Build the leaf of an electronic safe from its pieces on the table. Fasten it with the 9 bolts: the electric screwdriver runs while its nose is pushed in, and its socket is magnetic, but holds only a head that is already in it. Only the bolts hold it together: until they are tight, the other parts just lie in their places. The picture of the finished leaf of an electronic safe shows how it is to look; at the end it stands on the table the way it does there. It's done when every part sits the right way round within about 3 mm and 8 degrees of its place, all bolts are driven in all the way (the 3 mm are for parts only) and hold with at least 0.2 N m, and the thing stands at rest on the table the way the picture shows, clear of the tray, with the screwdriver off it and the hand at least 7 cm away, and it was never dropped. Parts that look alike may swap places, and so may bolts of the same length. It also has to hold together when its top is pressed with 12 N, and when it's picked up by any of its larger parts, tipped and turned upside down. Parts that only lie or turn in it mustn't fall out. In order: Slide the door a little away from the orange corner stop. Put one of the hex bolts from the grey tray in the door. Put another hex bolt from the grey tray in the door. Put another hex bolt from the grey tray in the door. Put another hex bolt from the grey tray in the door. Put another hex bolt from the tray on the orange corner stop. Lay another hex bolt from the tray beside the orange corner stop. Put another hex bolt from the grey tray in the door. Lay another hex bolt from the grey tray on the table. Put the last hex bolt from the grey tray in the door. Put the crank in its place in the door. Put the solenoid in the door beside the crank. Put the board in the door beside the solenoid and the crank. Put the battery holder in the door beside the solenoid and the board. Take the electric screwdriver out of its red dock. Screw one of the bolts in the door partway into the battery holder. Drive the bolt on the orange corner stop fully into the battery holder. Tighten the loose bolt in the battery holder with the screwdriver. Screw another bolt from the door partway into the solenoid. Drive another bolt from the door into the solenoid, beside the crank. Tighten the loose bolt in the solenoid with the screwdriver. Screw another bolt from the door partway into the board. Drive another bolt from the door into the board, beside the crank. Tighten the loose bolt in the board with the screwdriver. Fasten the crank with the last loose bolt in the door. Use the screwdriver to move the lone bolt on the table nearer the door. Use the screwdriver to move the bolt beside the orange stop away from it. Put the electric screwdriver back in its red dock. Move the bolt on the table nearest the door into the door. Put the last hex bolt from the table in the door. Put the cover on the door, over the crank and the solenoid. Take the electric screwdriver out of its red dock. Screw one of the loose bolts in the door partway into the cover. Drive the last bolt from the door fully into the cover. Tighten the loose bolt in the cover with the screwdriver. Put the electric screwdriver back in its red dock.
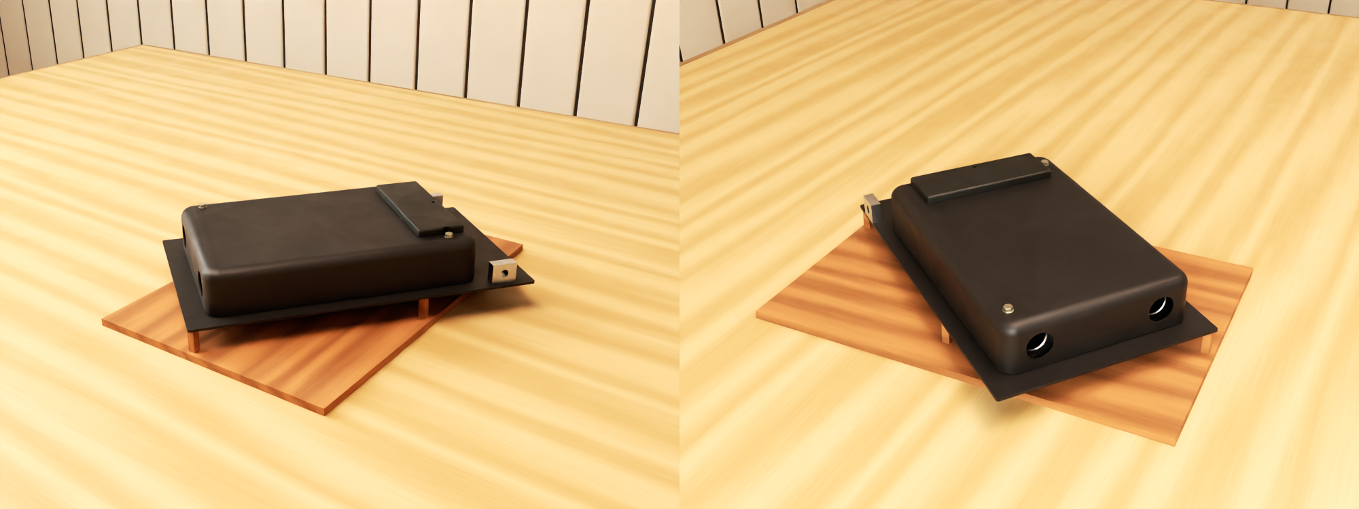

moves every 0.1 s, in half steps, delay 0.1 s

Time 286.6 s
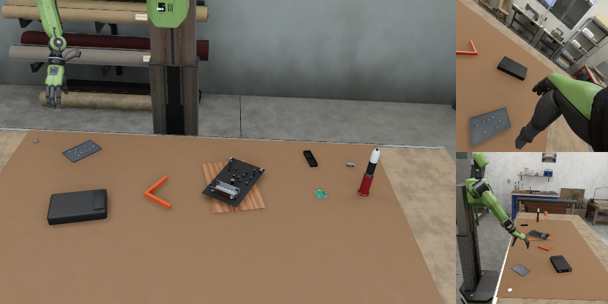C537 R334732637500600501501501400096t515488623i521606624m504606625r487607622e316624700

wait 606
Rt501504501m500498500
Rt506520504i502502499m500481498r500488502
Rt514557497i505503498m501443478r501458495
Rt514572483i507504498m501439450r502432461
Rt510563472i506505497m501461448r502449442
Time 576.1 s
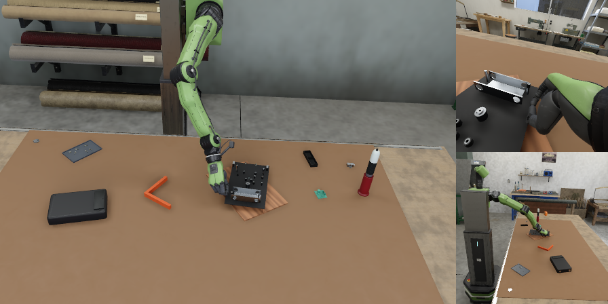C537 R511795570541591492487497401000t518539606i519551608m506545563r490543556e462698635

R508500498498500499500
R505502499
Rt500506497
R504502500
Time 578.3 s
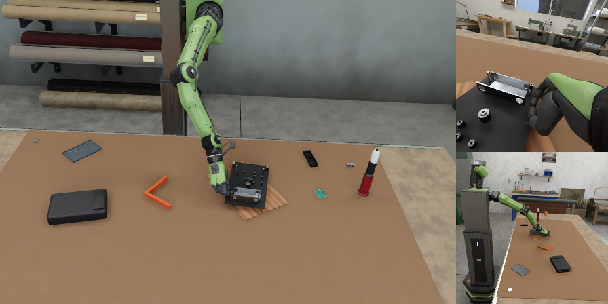C537 R513795570541591492487497401000t517537605i519553608m506545563r490543556e463699635

Rm500500506r500497506
Rt500494502m500500506r500499506
Rm500500505r500500504
Rm500499504r500500503
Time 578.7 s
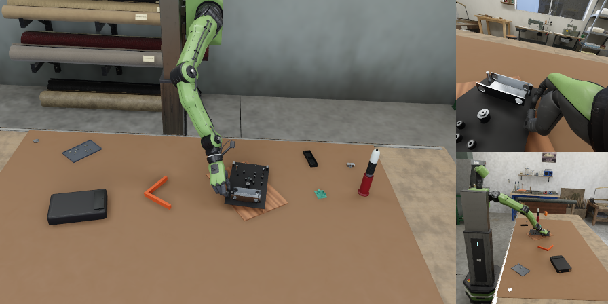C537 R513794570541591492487497401007t518530606i518560608m506544571r490540564e463698635

Rt499497501m500500502
Rm500500501r500500501
Rm500500501
Rt499499500
R502500501
R500494500
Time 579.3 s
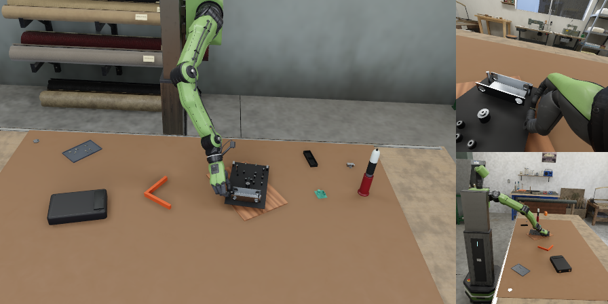C537 R513794570541591492487497401007t518529606i518560608m506543574r490540566e463698635

R497484498499500502500
R490478497497502505500t500502501
R480474502494504510500t500505499
R468474506490506517500
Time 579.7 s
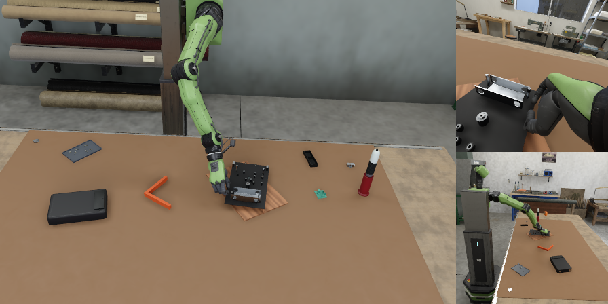C537 R511791569538592490486495401006t517531606i518560608m506543574r490540566e465691633

R465476512487506518500t500503500
R476486509491504511500
R491496504497500505500
hold
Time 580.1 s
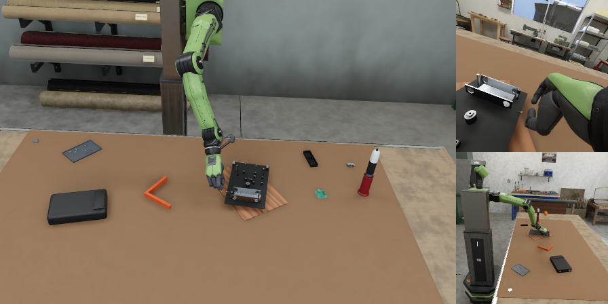C537 R506788571529594483484487402003t517534606i518560608m506543574r490540566e469684630

hold
hold
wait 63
R500492500495502501500
R503478499481506505500
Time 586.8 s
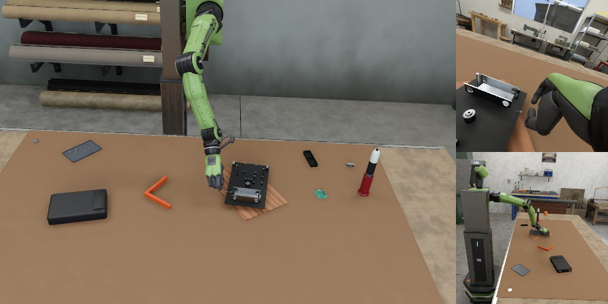C537 R506788571529594483485487402003t517534606i518560608m506543574r490540566e469684630

R504464500470510507500
R506456501464512506500
R507452504463512508500
R502450513464512509500
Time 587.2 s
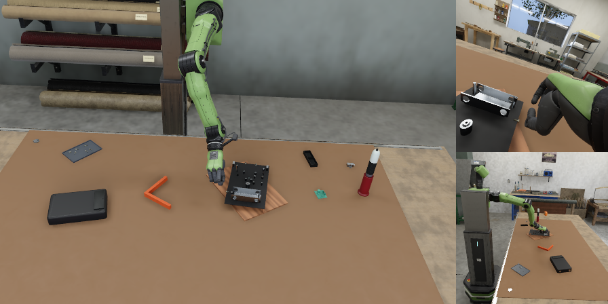C537 R506781570524590465480469407003t517534606i518560608m506543574r490540566e471683630

R494454529469512509500
R490470552478510513500
R484496572492508516500
R483524583510504515500
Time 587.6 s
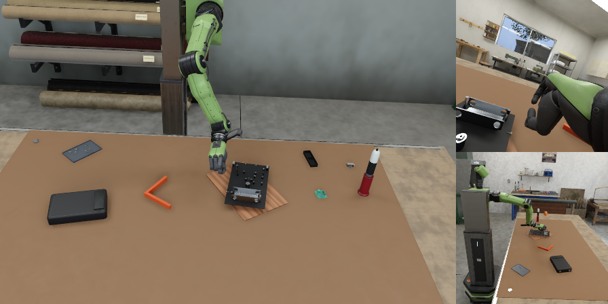C537 R505773575514582445476449418003t517534606i518560608m506543574r490540566e471683630

R484544588521500512500
R489550592526496511500
R497546594527494509500
R502540597527492509500
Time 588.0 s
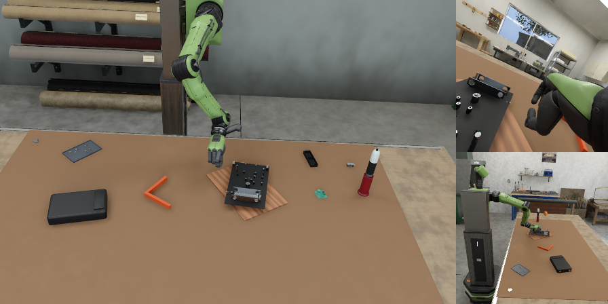C537 R502780593505589454480456413003t517534606i518560608m506543574r490540566e463689632

R507534600526490507500
R514528602526490507500
R519524600526488504500
R523520598526486504500
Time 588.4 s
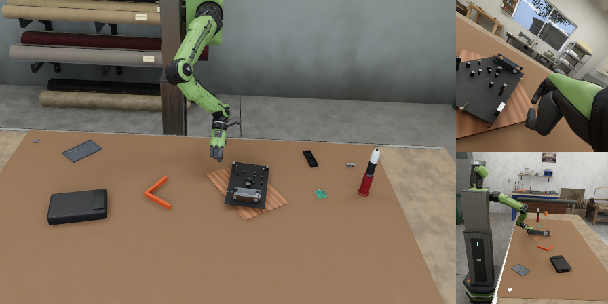C537 R503788617501597474488474404003t517534606i518560608m506543574r490540566e455698638

R523514593524486503500
R525510583521488501500
R521506562514490499500
R511504532
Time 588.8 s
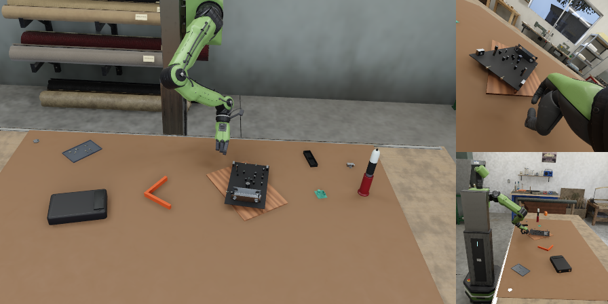C537 R509790635502599490498490401003t517534606i518560608m506543574r490540566e451706643

R503504511503498499500
hold
hold
hold
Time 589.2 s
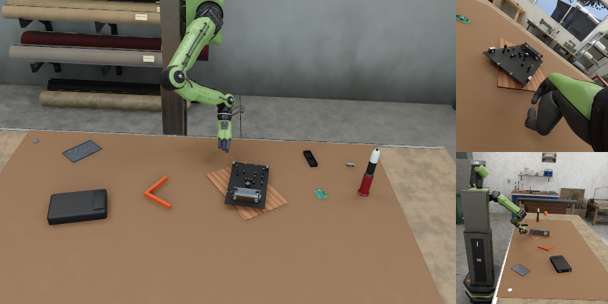C537 R509791637502600492499492400003t517534606i518560608m506543574r490540566e450706643

hold
B496500500
B490500500
B482500499
R496498500 B475500499
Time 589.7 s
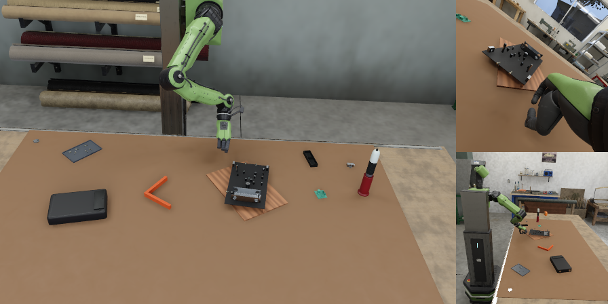C537 R508791637502600492499492400003t517534606i518560608m506543574r490540566e448706643

B467500499
B461500499
B455500499
B449500498
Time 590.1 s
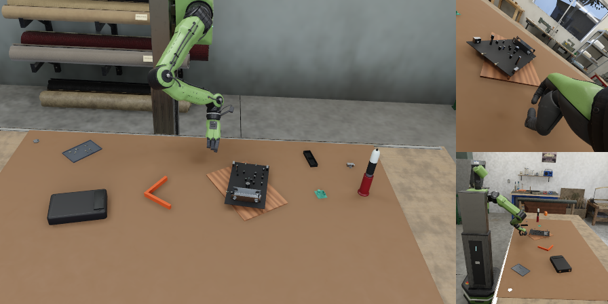C537 R495791637502600492499492400003t517534606i518560608m506543574r490540566e436706643

R497500501 B444500498
B439500498
B435500498
B431500498
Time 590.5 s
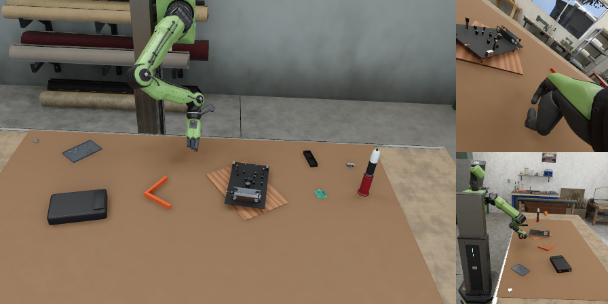C537 R472791637502600492499492400003t517534606i518560608m506543574r490540566e413706643

B428500498
R497500501 B426500498
B425500497
B424500497
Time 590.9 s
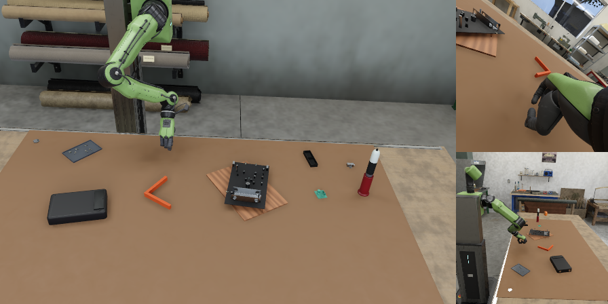C537 R441791637502600492498492400003t517534606i518560608m506543574r490540566e383706643

B423500497
B424500498
B425500498
B427500498
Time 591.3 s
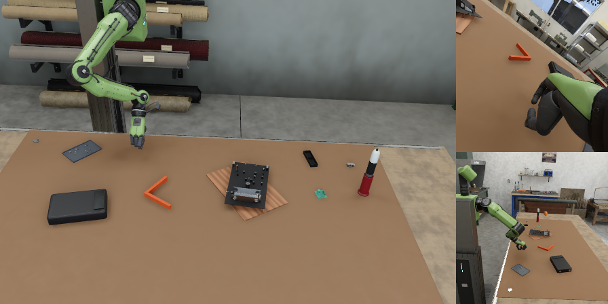C537 R405791637502600492497492400003t517534606i518560608m506543574r490540566e342706644

B430500497
B434500497
B438500498
B441500498
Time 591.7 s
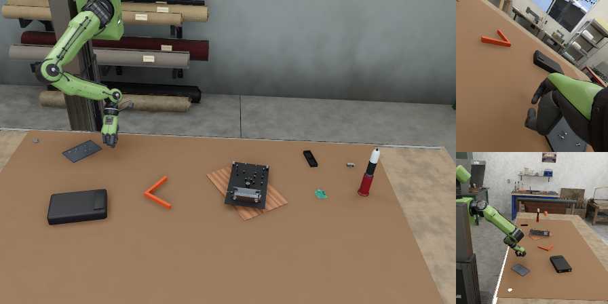C537 R375791637502600492497492400003t517534606i518560608m506543574r490540566e314706644

R502500501 B447500498
B453500499
R504500500 B459500499
B465500499
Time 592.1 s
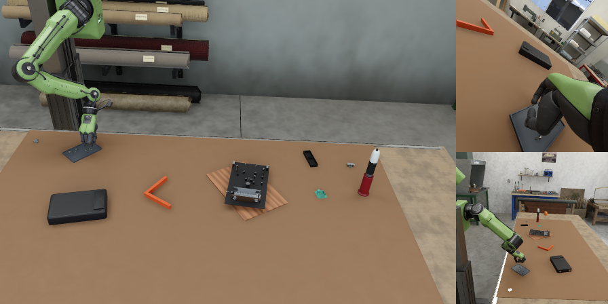C537 R354791637502600492496492400003t517534606i518560608m506543574r490540566e293706645

B472500499
R502500501 B479500500
R503500502 B486500500
B493500500
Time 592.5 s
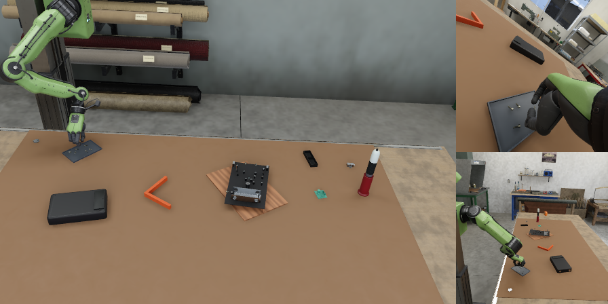C537 R343791637502600492496492400003t517534606i518560608m506543574r490540566e285706645

hold
hold
hold
hold
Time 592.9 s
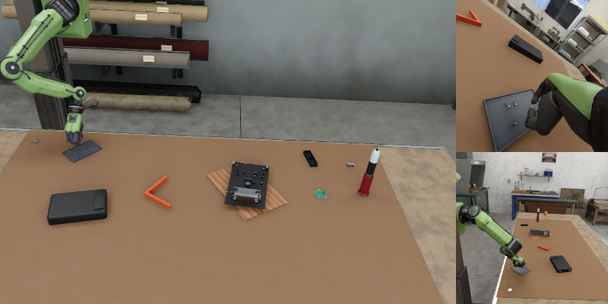C537 R342791637502600492496492400003t517534606i518560608m506543574r490540566e283706645

hold
hold
hold
hold
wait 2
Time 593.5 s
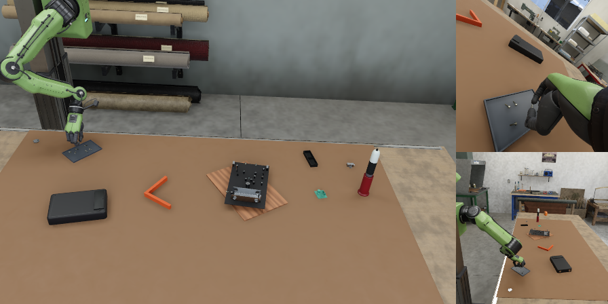C537 R342791638502600492496492400003t517534606i518560608m506543574r490540566e283706645

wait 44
R513498501
R531498501500496500500
R542496503
R537496503500496500500
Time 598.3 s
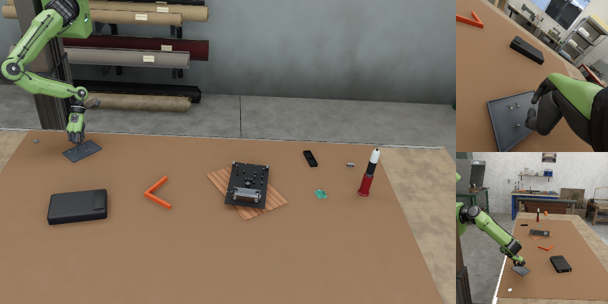C537 R345790638502600492497492400003t517534606i518560608m506543574r490540566e284708646

R525498500
hold
hold
R500498500
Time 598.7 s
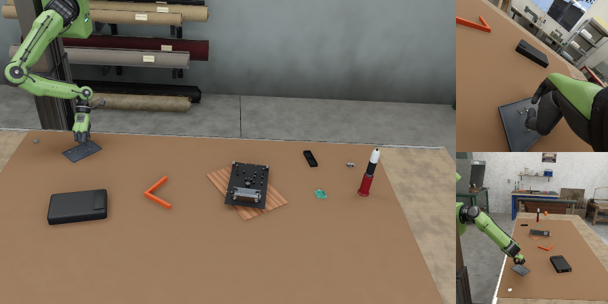C537 R351790638502600492499492400003t517534606i518560608m506543574r490540566e286713648

hold
hold
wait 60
R502504501
R506514501502504501500
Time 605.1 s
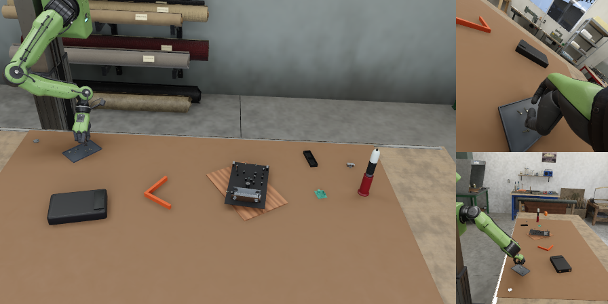C537 R351790638502600492499492400003t517534606i518560608m506543574r490540566e286712648

R510524503503506502500
R511528504504508500500
R510526503504506500500
R506524501504502500500
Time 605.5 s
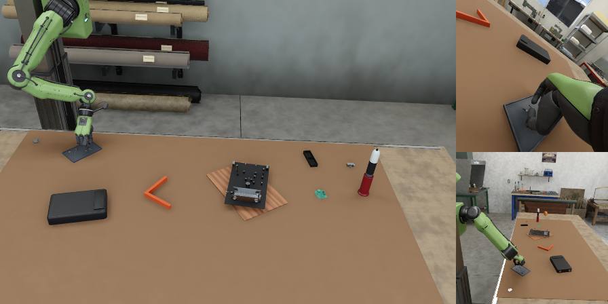C537 R352795638501600495494495400003t517534606i518560608m506543574r490540566e286718652

R502520501504498500500
R500516500
R502512501502502501500
R502510501502506501500
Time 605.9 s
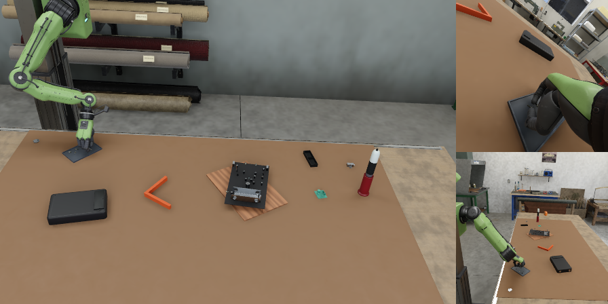C537 R353799639500600498494498400003t517534606i518560608m506543574r490540566e287722655

R502506501500506500500
hold
hold
hold
R500500500
